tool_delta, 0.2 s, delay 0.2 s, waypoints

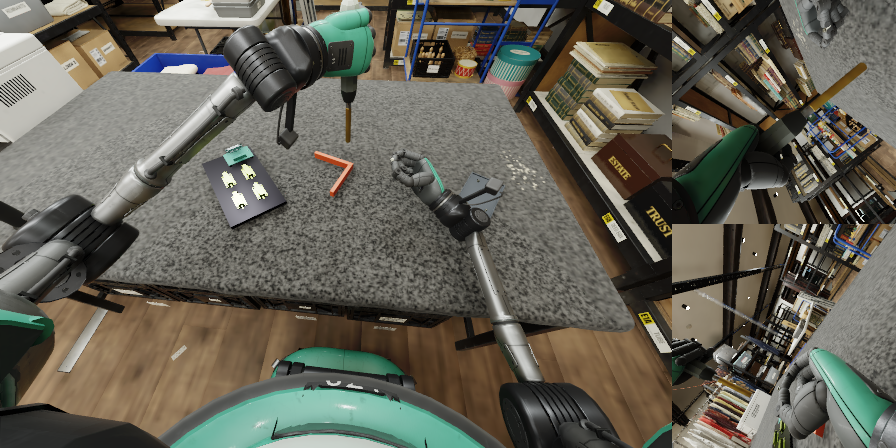R 113 357 404, -96 -25 13, 14 -3 99, 0, tips 18 40 105, 19 53 107, 7 45 62, -11 43 56, -22 42 51. L 14 156 481, -2 4 100, -99 -11 -1, 0, tips 34 -64 103, 20 -40 66, 5 -38 66, -9 -35 61, -22 -33 58. Base. Camera 509, -1 83 55, 100 1 0

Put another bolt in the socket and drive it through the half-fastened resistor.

R500500499500499500500t501503499i500497498m500500502r500500500l501500500 L487412483518499500500t500499499i501492492m500493493r500493492l500493490 B500500500
